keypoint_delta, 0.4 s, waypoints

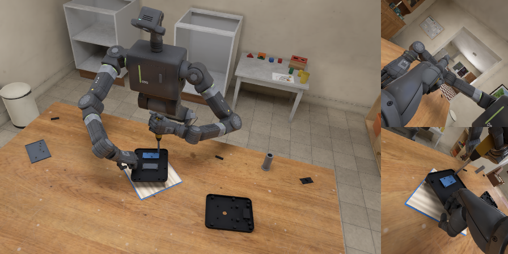R -223 1067 931, 1 100 0, 87 -1 50, 3, tips 17 33 106, 18 60 108, 7 43 74, -10 40 66, -21 39 59. L -125 842 1075, -68 -11 72, 70 19 69, 0, tips 66 -95 80, 21 -39 74, 5 -36 72, -12 -38 74, -29 -45 74. Base. Camera 1126, 5 65 76, 100 -7 0

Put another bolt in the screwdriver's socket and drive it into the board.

R501504500496499498503499502t500500500i498506504m500500500r500500500l500500500 L498501504501500500501500500t499499500i500500496m500499494r500499496l500500498 B500500500
